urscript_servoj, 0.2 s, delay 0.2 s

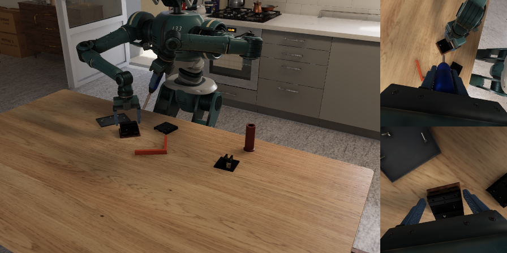R joints 78 20 -100 100 -104 78 -144, 400 -28 805, 0 0 -100, -73 69 0, 91. L joints 104 58 -92 111 -62 75 -30, 420 159 1040, -1 -47 -88, -99 -14 8, 35. Torso joints 369. Base. Camera 1525 1064 1551, -74 -49 -45, -55 83 0
servoj([1.3591, 0.3476, -1.7433, 1.7437, -1.8170, 1.3698, -2.5156]) # right
rq_move(44) # right
servoj([1.8076, 1.0142, -1.6035, 1.9298, -1.0887, 1.3019, -0.5162]) # left
rq_move(174) # left
set_torso([0.369])
set_base([0.000, 0.000, 0.0000])

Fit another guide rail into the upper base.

servoj([1.3812, 0.3511, -1.7271, 1.7628, -1.7948, 1.3918, -2.5081]) # right
servoj([1.8087, 1.0152, -1.6023, 1.9302, -1.0871, 1.3026, -0.5162]) # left
rq_move(255) # left
